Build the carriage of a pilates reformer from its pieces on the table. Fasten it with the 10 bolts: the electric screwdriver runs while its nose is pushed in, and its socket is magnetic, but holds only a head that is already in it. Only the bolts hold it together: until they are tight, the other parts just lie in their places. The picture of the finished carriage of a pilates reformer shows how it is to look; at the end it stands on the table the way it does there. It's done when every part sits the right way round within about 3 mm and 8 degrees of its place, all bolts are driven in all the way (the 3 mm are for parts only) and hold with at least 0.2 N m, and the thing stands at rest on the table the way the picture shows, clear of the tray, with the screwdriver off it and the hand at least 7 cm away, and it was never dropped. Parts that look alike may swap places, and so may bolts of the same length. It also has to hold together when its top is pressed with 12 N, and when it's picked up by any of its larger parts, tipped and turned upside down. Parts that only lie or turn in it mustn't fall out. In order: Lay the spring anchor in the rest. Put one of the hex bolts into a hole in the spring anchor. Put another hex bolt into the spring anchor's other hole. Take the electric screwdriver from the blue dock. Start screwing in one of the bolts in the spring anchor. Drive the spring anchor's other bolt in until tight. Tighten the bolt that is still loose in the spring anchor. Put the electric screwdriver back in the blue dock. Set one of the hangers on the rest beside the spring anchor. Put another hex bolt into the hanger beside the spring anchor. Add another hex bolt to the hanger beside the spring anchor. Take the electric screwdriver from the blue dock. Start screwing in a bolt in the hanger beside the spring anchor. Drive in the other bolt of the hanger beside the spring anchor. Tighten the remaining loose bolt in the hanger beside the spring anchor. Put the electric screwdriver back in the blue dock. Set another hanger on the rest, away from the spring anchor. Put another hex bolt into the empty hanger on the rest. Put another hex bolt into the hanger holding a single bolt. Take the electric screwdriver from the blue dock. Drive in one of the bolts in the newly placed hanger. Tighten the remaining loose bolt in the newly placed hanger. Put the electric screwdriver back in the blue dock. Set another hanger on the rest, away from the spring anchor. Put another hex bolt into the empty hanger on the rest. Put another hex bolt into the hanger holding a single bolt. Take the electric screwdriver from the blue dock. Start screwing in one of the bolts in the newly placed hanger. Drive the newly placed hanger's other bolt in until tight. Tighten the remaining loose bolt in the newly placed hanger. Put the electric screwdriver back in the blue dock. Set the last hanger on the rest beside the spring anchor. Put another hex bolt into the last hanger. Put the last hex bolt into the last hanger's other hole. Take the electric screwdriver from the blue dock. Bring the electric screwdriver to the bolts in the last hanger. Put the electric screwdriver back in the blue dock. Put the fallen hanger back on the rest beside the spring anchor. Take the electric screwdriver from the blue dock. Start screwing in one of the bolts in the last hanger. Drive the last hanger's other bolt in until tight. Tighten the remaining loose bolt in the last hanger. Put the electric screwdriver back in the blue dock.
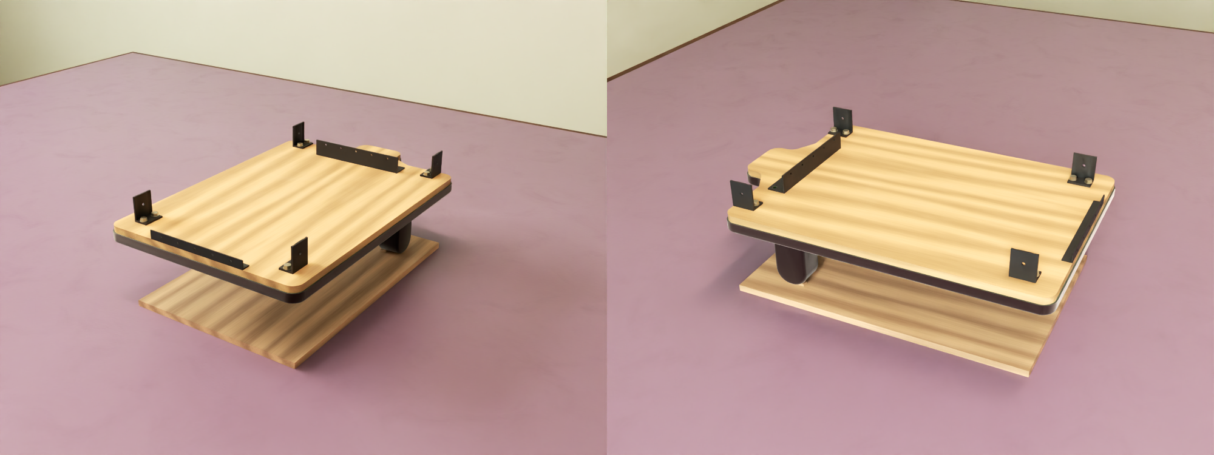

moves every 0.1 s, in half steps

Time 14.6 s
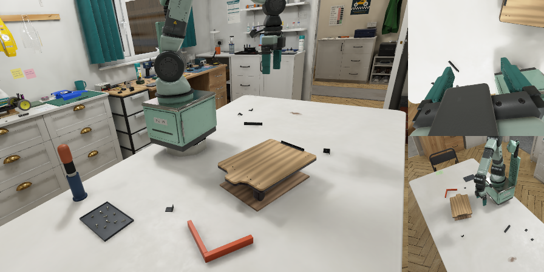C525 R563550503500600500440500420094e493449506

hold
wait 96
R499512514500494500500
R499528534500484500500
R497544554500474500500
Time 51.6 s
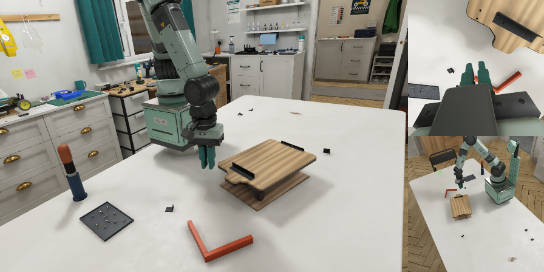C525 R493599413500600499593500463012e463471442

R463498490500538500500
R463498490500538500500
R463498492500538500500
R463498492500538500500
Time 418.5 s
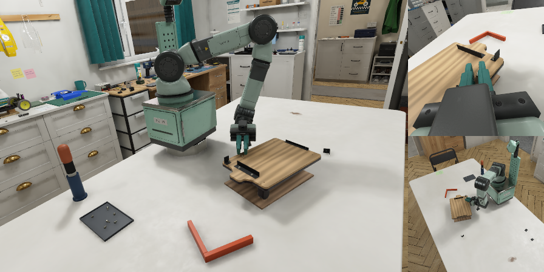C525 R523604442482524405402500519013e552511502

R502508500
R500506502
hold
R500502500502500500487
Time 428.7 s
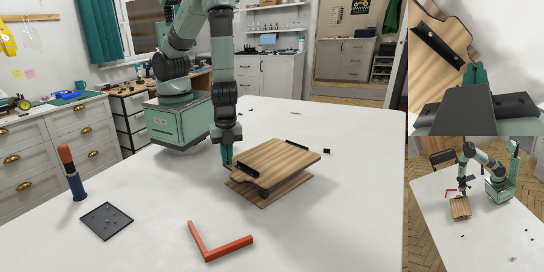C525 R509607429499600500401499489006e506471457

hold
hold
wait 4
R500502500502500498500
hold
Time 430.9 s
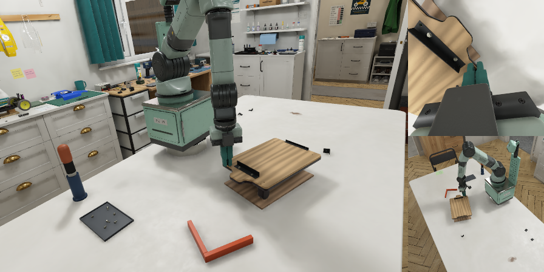C525 R509608429500600501401500489006e504472454

R500502500500500500505
hold
R500500500
hold
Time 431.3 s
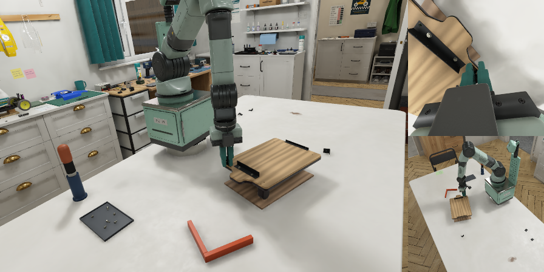C525 R509608429500600501401500489011e504472454

R500496500
R500488500
R500474498
R500462496
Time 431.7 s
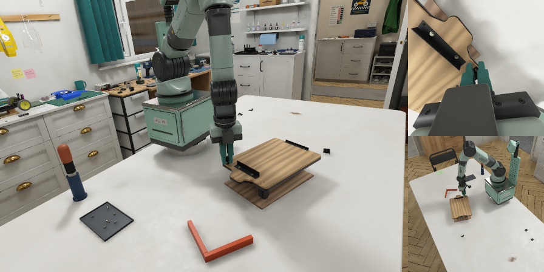C525 R509605429500600501401500489011e504471456

R500468496
hold
hold
R500500500
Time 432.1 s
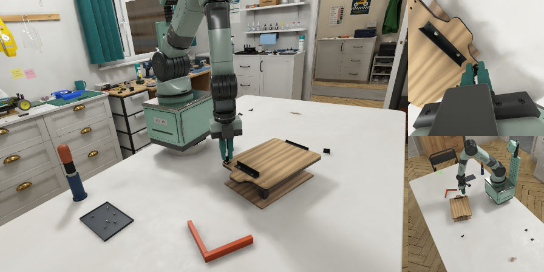C525 R509602429500600501401500489011e503468459

hold
hold
hold
hold
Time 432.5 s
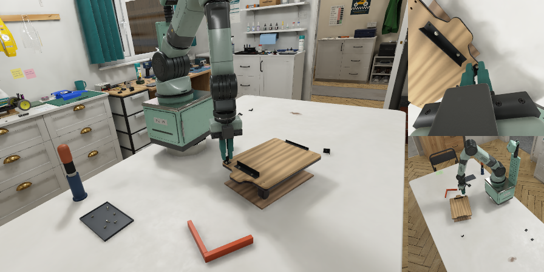C525 R509602429500600501401500489011e503468459

hold
hold
hold
hold
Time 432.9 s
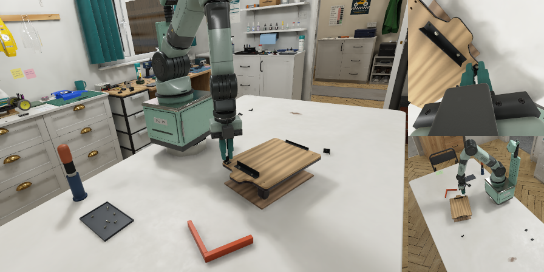C525 R509602429500600501401500489011e503468459

hold
hold
hold
hold
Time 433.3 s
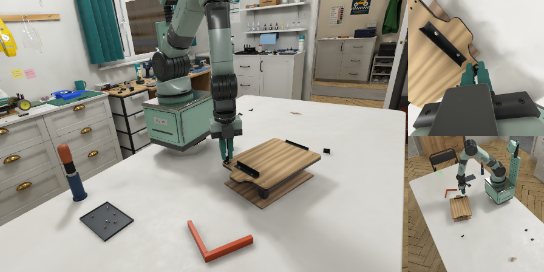C525 R509602429500600501401500489011e503468459

hold
hold
hold
hold
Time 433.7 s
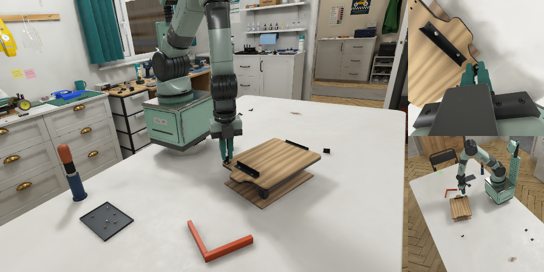C525 R509602429500600501401500489011e503468459

hold
hold
hold
hold
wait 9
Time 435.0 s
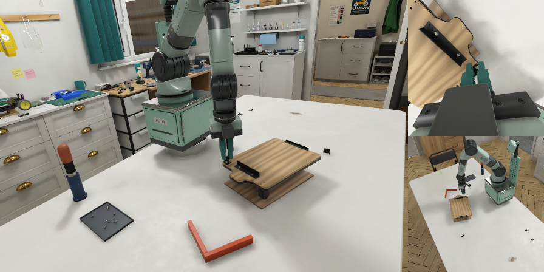C525 R509602429500600501401500489011e503468459

R496498502
R472494501500506500500
R444486501500514500540
R420480500500520500540
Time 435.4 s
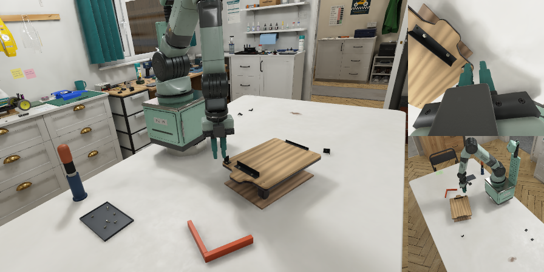C525 R503600429500600501400500494017e499466459

R403476501500522500540
R398472498500524500539
R400472498500524500500
R396472498500524500500
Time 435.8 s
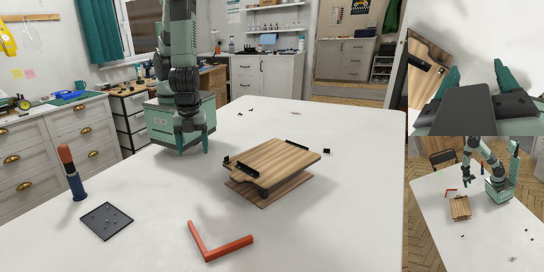C525 R480594429501600501401501513070e486460459

R396472498500524500500
R396470496500524502500
R398470498500524502500
R398472496500526502500
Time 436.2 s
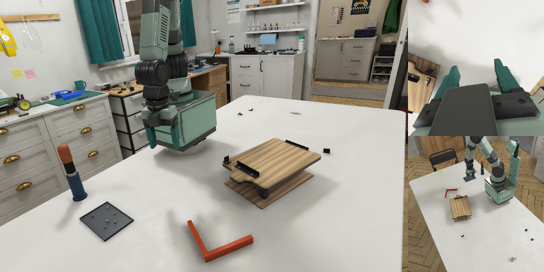C525 R458588429501600500405501530070e474456462

R396472494500526500500
R396474496500524500500
R394474498500524502500
R396474500500524502500
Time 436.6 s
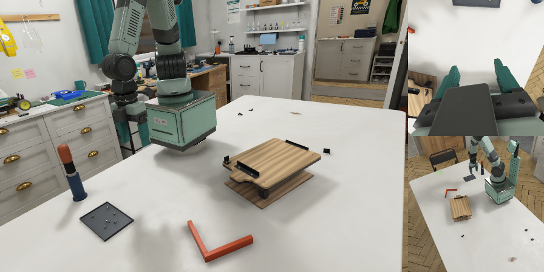C525 R438583429501600500411501545070e464455463

R394474500500524502500
R396476500500524500500
R398478498500526500500
R396478496500526502500
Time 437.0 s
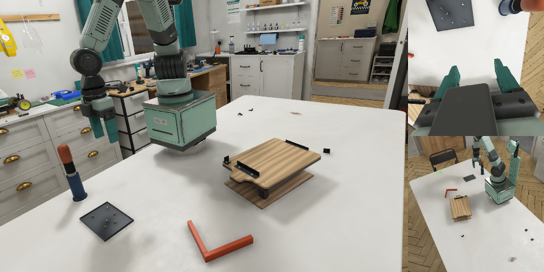C525 R414577429501600500422501563070e456456462

R394478496502524502500
R396476498500524500500
R398474500500524500500
R401478501500524502500
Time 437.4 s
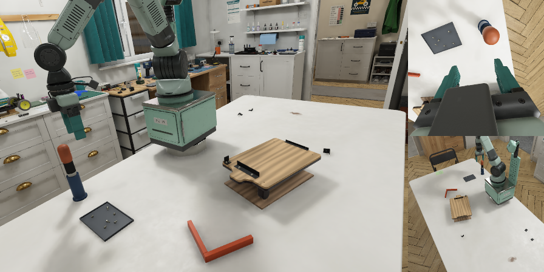C525 R392571429501600500434500575070e448459458

R416488498500520502500
R436500500500516500500
R458508500500510500500
R480506500
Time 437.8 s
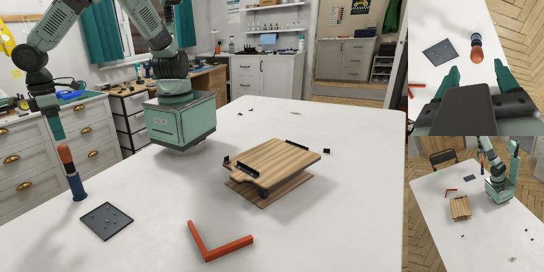C525 R379572429501600500442500582070e440464455

R494502499
hold
R500500500
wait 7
R500504500500500500488
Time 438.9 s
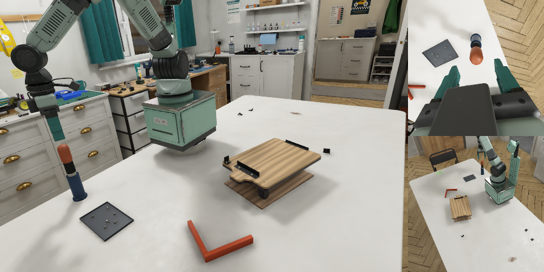C525 R379572429500600500442500582070e440464454

R500520500
R502534502
R502538502
R502544502
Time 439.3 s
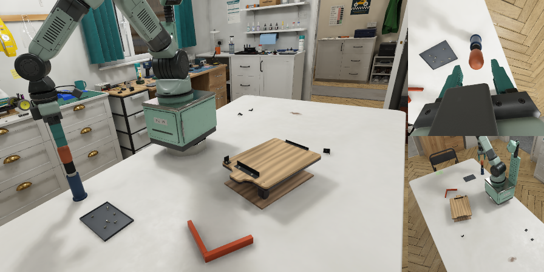C525 R379578429500600500442500582058e438467452

R500554502
R500564500
R500558500
R500548500
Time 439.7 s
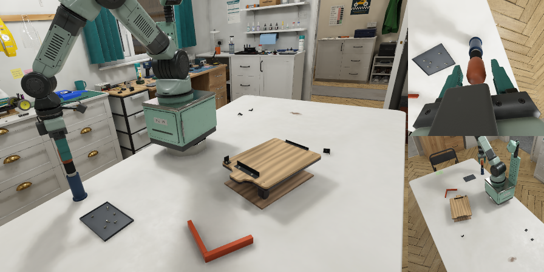C525 R379589430500600500442500582058e433472448

R500534500
R502524500
R500514500
R500508500500500500460
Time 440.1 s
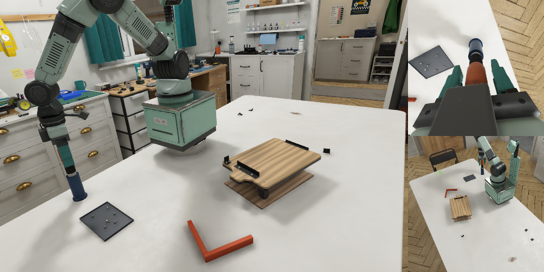C525 R379595430500600500442500582058e431475446

R500504500500500500460
R500502500500500500460
R500500500500500500460
R500498500500500500461
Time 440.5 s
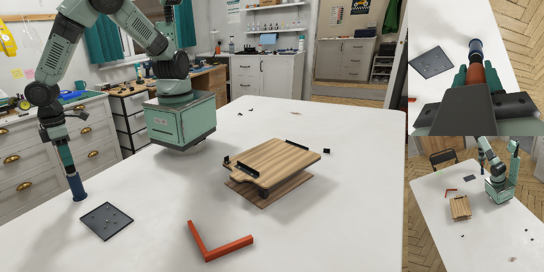C525 R379595430500600500442500582034e431475446

hold
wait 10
Re487492515
hold
hold
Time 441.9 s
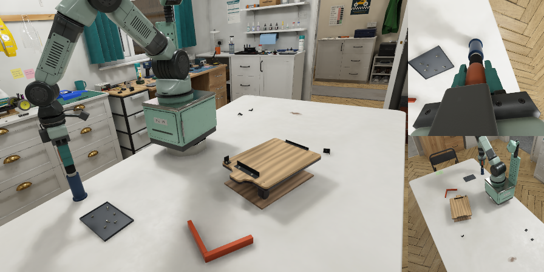C525 R379595430500600500442500582034e429474448

hold
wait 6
R500494500
R500486500
R500470500
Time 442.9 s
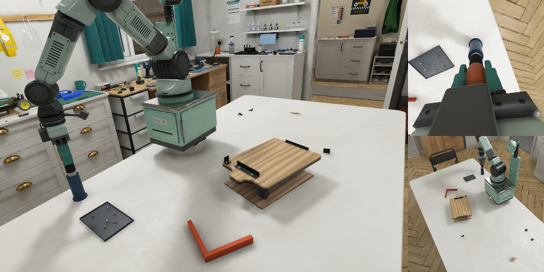C525 R379594430500600500442500582034e429474448

R500446500
R500426498
R500412498
R500408500
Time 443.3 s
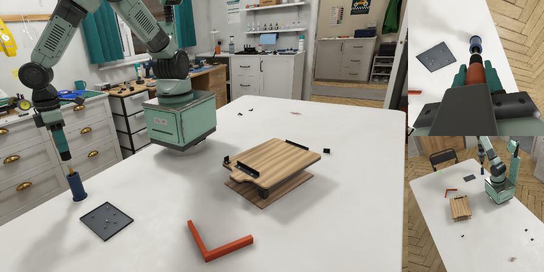C525 R380581429500600500442500582034e435467453

R498414502
R512436501
R538462502
R566482500
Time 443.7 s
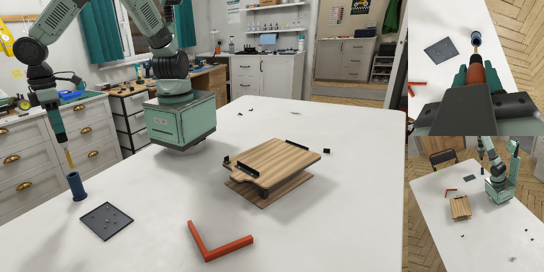C525 R383567430500600500442500582034e442460460

R586490500
R599492499
R604494500
R604494500
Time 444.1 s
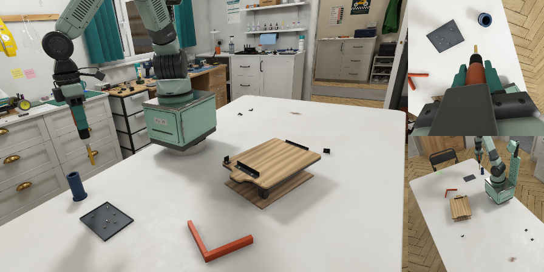C525 R402566430500600500442500582034e453454466

R604496502
R604498502
R604498500
R611496499
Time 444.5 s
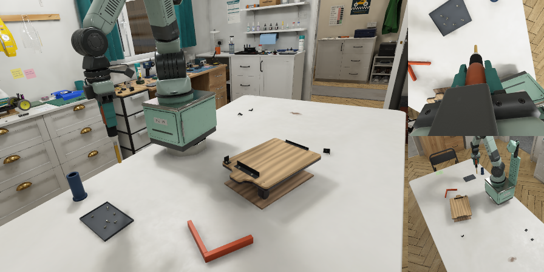C525 R425565429500600500442500582034e462450475

R608498500
R606500502
R604502502
R602500502
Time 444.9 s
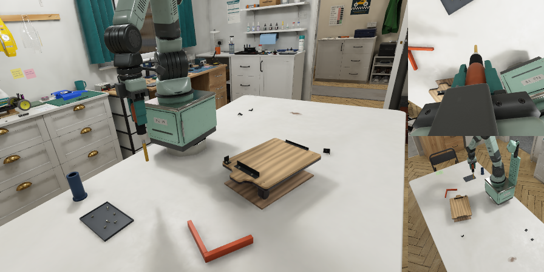C525 R445565429500600500442500582034e468448481

R604500502
R602502500
R600504502
R602504502
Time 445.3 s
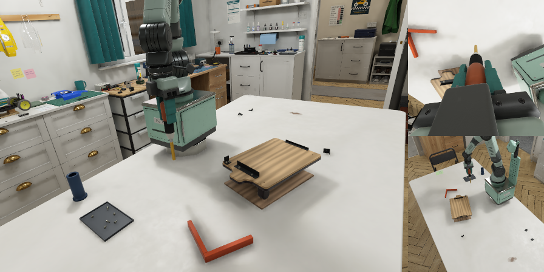C525 R469566429500600500442500582034e473447484

R600502502
R600502502
R602506502
R598510501
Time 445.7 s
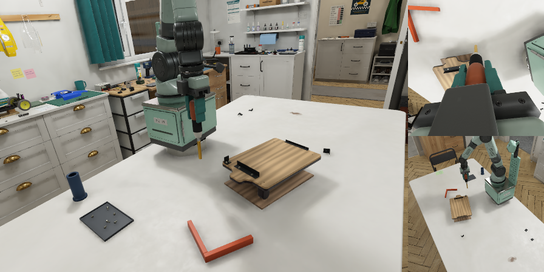C525 R490567429500600500442500582034e481449483

R592512503
R576514503
R554518501
R530514499
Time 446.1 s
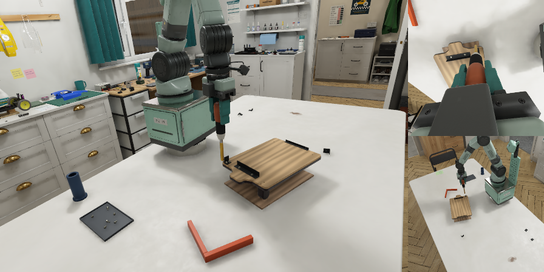C525 R506570429500600500442500582034e489451481

R514506499
hold
hold
hold
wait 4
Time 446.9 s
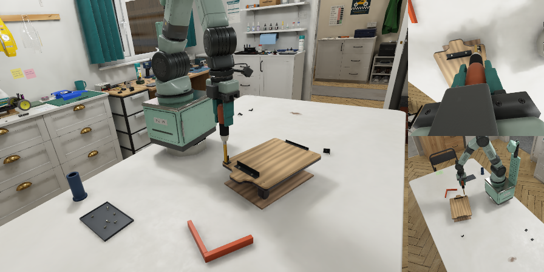C525 R508572429500600500442500582034e490452480

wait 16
R502500502
R514502505
R523504508
R520508506
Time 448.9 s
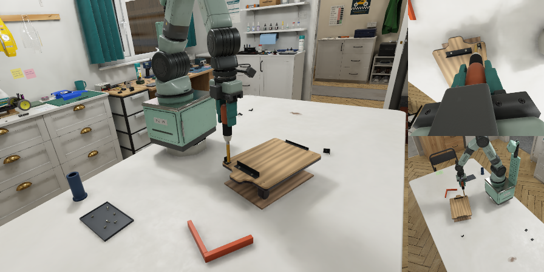C525 R511573430500600500442500582034e492452480

R512512503
R504512500
R502510500
R500506502
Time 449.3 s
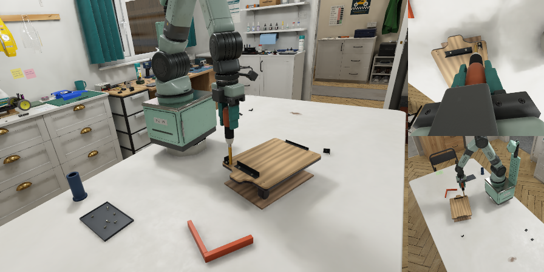C525 R512575431500600500442500582034e494454479

R500504502
hold
hold
hold
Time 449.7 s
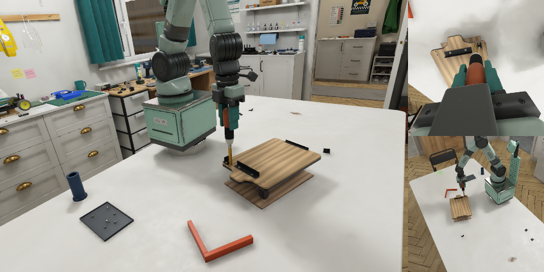C525 R512576431500600500442500582034e494454479

hold
hold
hold
hold
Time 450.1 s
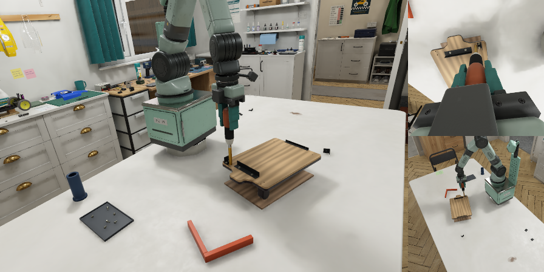C525 R512576431500600500442500582034e494454479

hold
R500494498
R500490498
R500486500
R500484502
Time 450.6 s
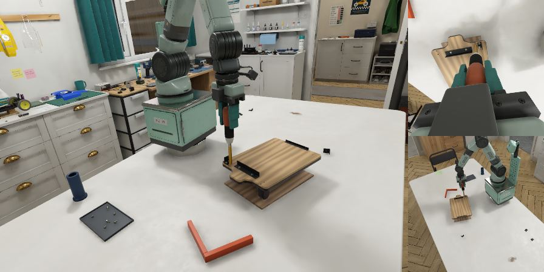C525 R512574431500600500442500582034e493453480

R494486503
R487490507
R485496509
R487502505
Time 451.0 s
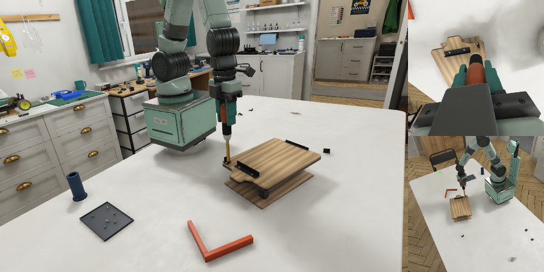C525 R510572432500600500442500582034e491452481

R492504501
R496504502
hold
R500502500
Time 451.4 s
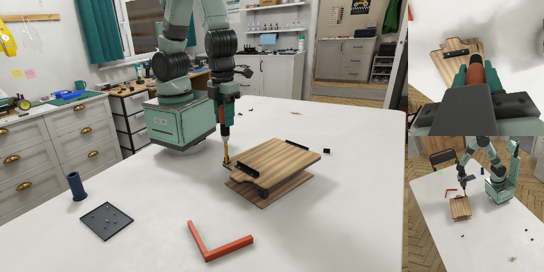C525 R509573432500600500442500582034e491452481

R500502500
R500502500
hold
hold
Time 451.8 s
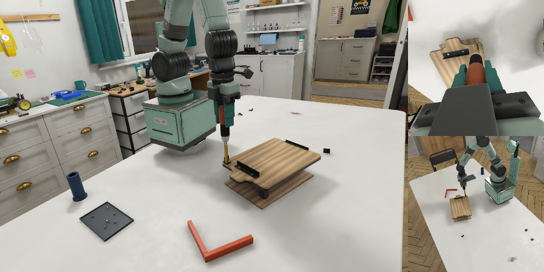C525 R509574432500600500442500582034e491452481

hold
hold
R498500500
hold
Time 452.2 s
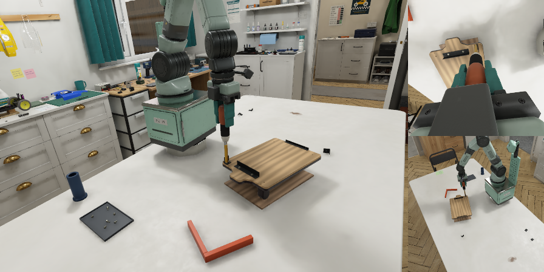C525 R509574432500600500442500582034e491452481

hold
R498500498
hold
R500500500
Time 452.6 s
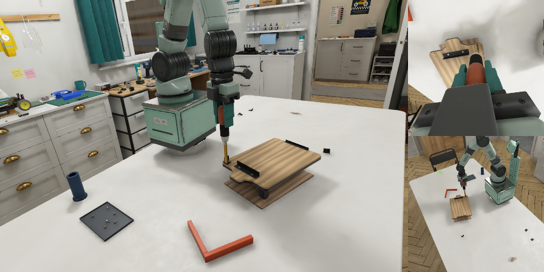C525 R509574432501600501442500582034e491452480

hold
hold
hold
hold
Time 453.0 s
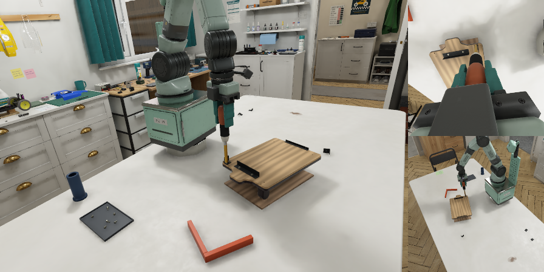C525 R509574432500600500442500582034e491452481

hold
hold
Re512502505
hold
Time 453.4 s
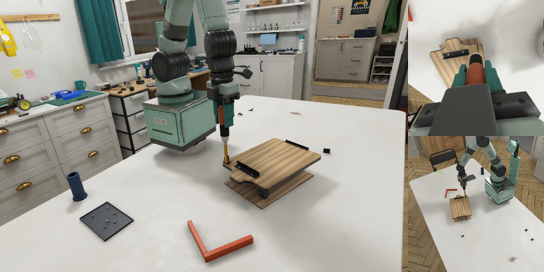C525 R509574432500600500442500582034e492452481

R502502500
R502506500
R500508500
R500508500
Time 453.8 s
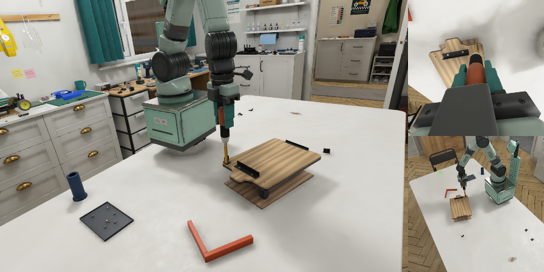C525 R509575432500600501442500582034e493453481

hold
hold
R500500500
R500496500
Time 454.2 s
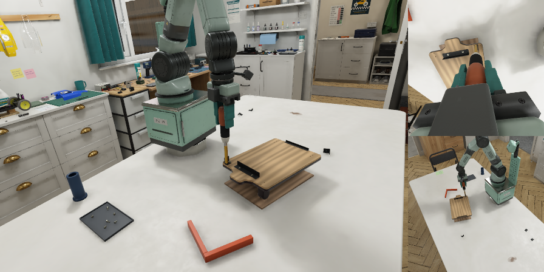C525 R509575432500600501442500582034e493453481

R500496500
R500496500
hold
hold
